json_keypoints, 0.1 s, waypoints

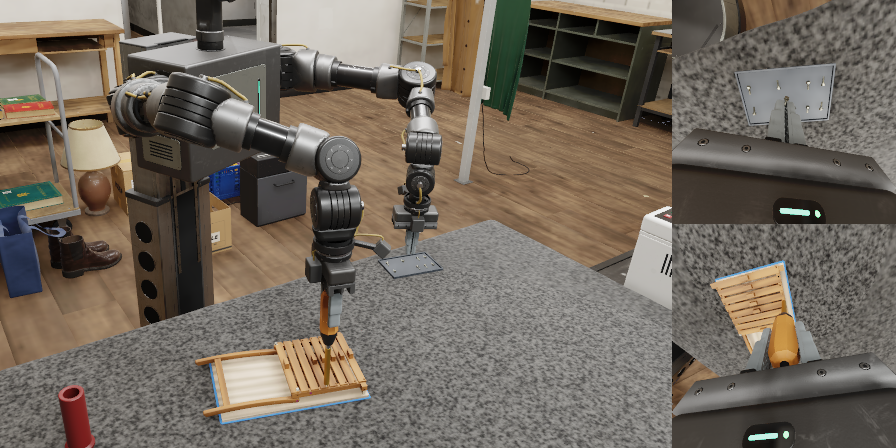R 605 -354 196, 1 0 -100, 73 -68 0, 31. L 531 206 54, -4 5 -100, 82 57 0, 2. Base. Camera 1045 -1163 829, -43 79 -44, 87 50 5
{"right": {"points": [604.6, -354.0, 315.9, 586.5, -336.6, 195.8, 624.2, -371.4, 196.0]}, "left": {"points": [536.0, 199.3, 173.3, 539.7, 212.2, 53.5, 521.8, 199.6, 53.6]}, "base": [0.0, 0.0, 0.000]}

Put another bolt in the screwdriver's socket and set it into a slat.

{"right": {"points": [605.3, -353.2, 312.0, 598.4, -346.6, 192.0, 613.1, -360.1, 192.1]}, "left": {"points": [531.6, 168.1, 177.7, 540.0, 188.1, 59.1, 517.3, 184.1, 59.1]}, "base": [0.0, 0.0, 0.001]}
